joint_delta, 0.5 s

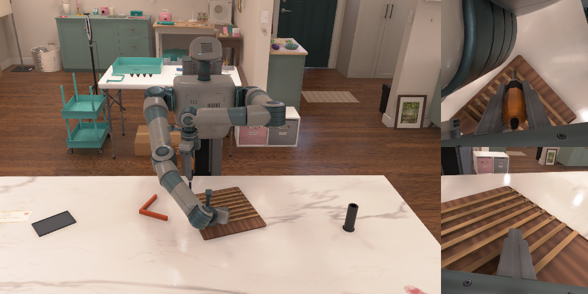R joints 74 -1 -84 27 -48 110 -116, 592 48 790, -76 46 -46, 51 86 0, 0. L joints 101 5 -91 103 -79 88 -13, 479 -93 913, -1 0 -100, -94 35 1, 27. Torso joints 585. Base. Camera 1933 -155 1775, -88 12 -45, 12 99 3

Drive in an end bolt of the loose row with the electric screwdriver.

R500500498500497497500500 L496502497505492495502490 B500500500
